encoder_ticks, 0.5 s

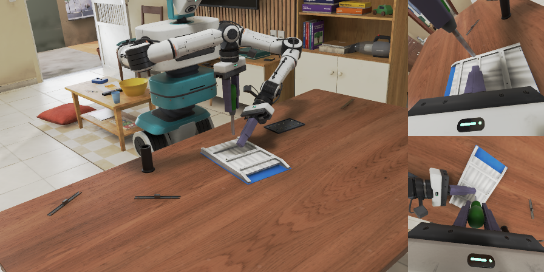R joints 100 28 -86 96 -80 98 -123, 452 -97 204, 0 -1 -100, 21 -98 1, 35. L joints 76 34 -102 101 94 -17 133, 468 -76 61, 18 -82 -55, -94 3 -34, 0. Torso joints 305. Base. Camera 1553 -1097 722, -73 57 -39, 64 76 -7
3186,2362,1070,3140,1136,3161,651,35,2908,2432,884,3194,3113,1853,3560,0,305,0,0,2048

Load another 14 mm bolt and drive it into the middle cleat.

3253,2194,1095,3056,1201,3185,748,0,2955,2495,876,3251,3090,1757,3198,0,304,0,0,2048
